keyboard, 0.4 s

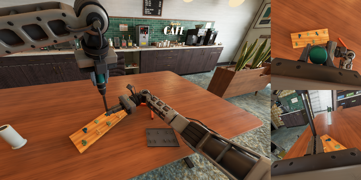R -127 321 337, -86 10 -50, -50 0 87, 3. L -137 156 334, -20 91 36, 86 -1 51, 33. Base. Head -10 31. Camera 446, 0 51 86, 100 0 0

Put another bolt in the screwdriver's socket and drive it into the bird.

R> f2 l1 z3 L> r6 x10
